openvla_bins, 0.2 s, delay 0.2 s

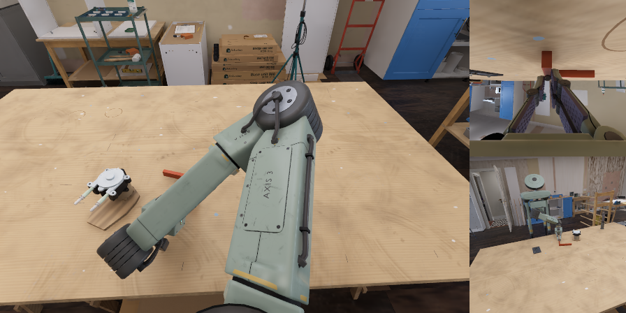R -131 108 637, 25 -23 94, -96 -19 21, 11. Base. Camera 554, 0 -73 -68

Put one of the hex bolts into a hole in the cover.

128 119 123 101 123 134 0 128 128 128
